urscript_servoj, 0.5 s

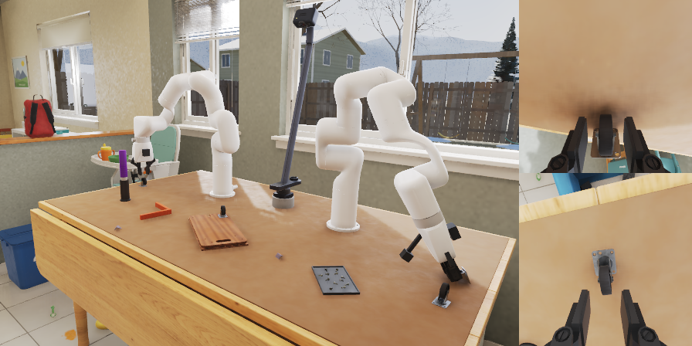R joints -21 12 -47 132 14 41 24, 231 -745 89, 0 0 -100, -98 20 0, 32. L joints -19 19 -42 140 -44 18 -75, 242 748 35, -25 40 -88, -85 -53 0, 38. Camera 1305 929 500, -76 -62 -21, -64 77 2
servoj([-0.3691, 0.2140, -0.8146, 2.2976, 0.2401, 0.7102, 0.4191]) # right
rq_move(163) # right
servoj([-0.3340, 0.3340, -0.7346, 2.4443, -0.7731, 0.3061, -1.3039]) # left
rq_move(147) # left

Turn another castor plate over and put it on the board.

servoj([-0.3356, 0.3461, -0.7370, 2.4453, -0.7784, 0.2924, -1.2965]) # left
rq_move(207) # left
